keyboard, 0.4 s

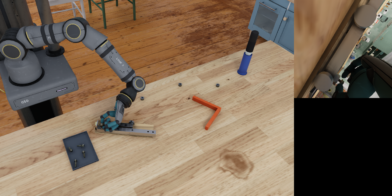R -166 802 672, -90 30 -31, 33 0 -94, 8, tips 14 25 91, 15 54 92, 5 36 62. Base. Camera 846, 1 70 72, 100 -1 0

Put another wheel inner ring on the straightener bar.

> d16 r25 w20 i1 e1 l8 z2 thumb 0 -3 0 index 0 3 0
